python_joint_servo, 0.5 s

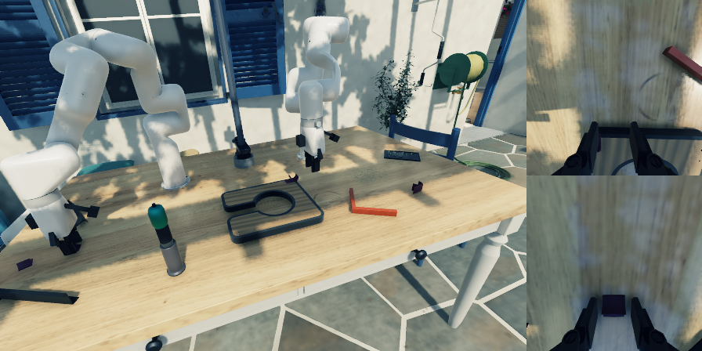R joints 8 22 -49 136 31 34 -159, 375 -622 30, -1 0 -100, 100 7 0, 43. L joints 46 -20 -21 158 -13 43 126, 340 200 105, 0 4 -100, 100 1 0, 40. Camera 1072 -183 487, -86 22 -46, 29 95 -8
right.servo_j([0.144, 0.386, -0.857, 2.369, 0.533, 0.587, -2.773])
right.gripper.move(0.043)
left.servo_j([0.798, -0.347, -0.364, 2.754, -0.226, 0.747, 2.201])
left.gripper.move(0.040)

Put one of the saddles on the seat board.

right.servo_j([0.141, 0.387, -0.857, 2.368, 0.535, 0.587, -2.771])
right.gripper.move(0.000)
left.servo_j([0.633, -0.201, -0.505, 2.610, -0.311, 0.770, 1.990])
left.gripper.move(0.012)
